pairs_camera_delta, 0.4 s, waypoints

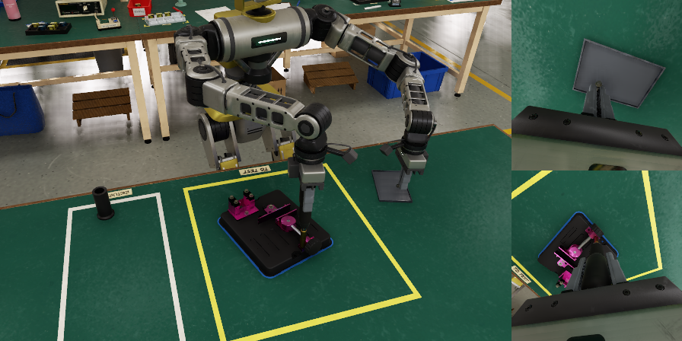R 115 68 1008, 0 80 60, 7 59 -80, 34. L 434 40 1295, -2 82 57, -3 -57 82, 4. Base. Camera 841, 0 -80 -60

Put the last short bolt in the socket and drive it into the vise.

R: position x=+5 y=-35 z=-14 rotation rx=+0.1 ry=+0.0 rz=+0.1 grip=-10 | L: position x=-54 y=-5 z=-27 rotation rx=-12.9 ry=-17.3 rz=+2.0 grip=-4 | base forward=+0 left=+0 turn_left=+0.0
